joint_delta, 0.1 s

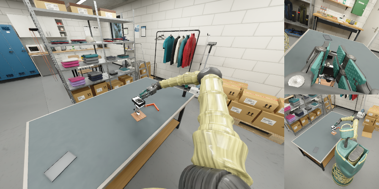R joints 123 59 22 75 18 -90 59, 727 -487 241, -6 98 -17, 100 6 0, 20. Torso joints 601. Base. Head -35 32. Camera 123 -54 712, 69 -49 -52, -58 -81 0

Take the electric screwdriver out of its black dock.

R516475451502533493473500 T503 B500500500
